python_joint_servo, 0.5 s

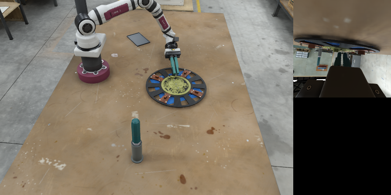R joints -31 71 80 -91 94 -59, 443 15 795, 20 -90 -39, 97 24 -4, 6. Camera 385 -996 1563, -7 72 -69, 100 10 0
arm.servo_j([-0.535, 1.237, 1.391, -1.593, 1.633, -1.031])
arm.gripper.move(0.006)

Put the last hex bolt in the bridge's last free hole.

arm.servo_j([-0.535, 1.257, 1.377, -1.593, 1.630, -1.024])
arm.gripper.move(0.000)
